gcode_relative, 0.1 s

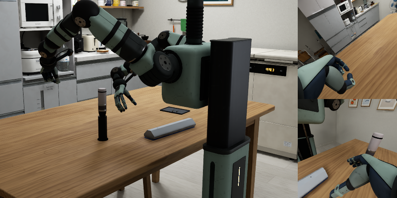R 416 -37 895, -62 -15 -77, -23 97 0, 81, tips 13 -11 103, 18 89 104, 3 90 105, -11 90 102. L 561 266 1023, -7 -37 -93, -98 19 0, 2, tips 14 -29 90, 15 -50 91, 6 -37 62, -9 -34 55. Base. Camera -733 1245 1326, 61 -76 -23, -78 -63 1

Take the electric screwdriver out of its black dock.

T1 G91 G1 X1.1 Y1.0 Z1.0 A-0.1 B1.6 C-3.6 S80.6
T2 G91 G1 X0.0 Y0.0 Z0.0 A0.0 B0.0 C0.0 S2.0
